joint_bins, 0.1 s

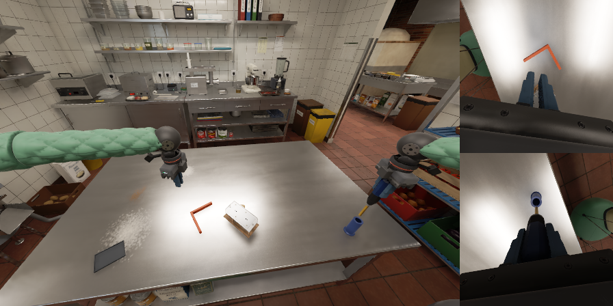R joints 51 105 -62 122 92 -77 123, 475 -654 1060, -1 0 -100, -97 24 1, 32. L joints 95 47 -99 125 89 -83 147, 619 138 1064, 0 0 -100, 94 -34 0, 9. Torso joints 756. Camera 147 -16 1532, 81 -10 -58, -13 -99 0

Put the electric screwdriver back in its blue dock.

128 129 128 127 129 129 127 50 128 128 128 128 128 128 128 22 128
